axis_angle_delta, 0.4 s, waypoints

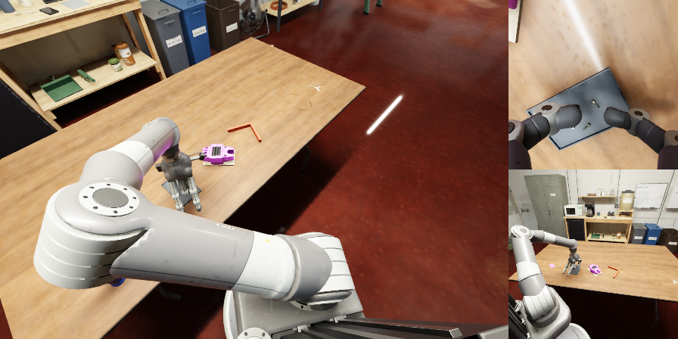R 477 325 49, 0 0 -100, -99 -11 0, 24, tips 0 -25 158, 30 125 157, 0 22 160, -30 124 157. Base. Camera 10 144 763, 56 -11 -82, -19 -98 0

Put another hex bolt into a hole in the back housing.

position: -0.2 0.3 -1.7; rotation: 0.97 0.22 -0.02 0.2; gripper: 2.4; thumb: 0.0 0.1 0.0; index: 0.0 0.0 0.0; middle: 0.0 0.0 0.0; ring: 0.0 -0.1 0.1
base: 0.0 0.0 0.0
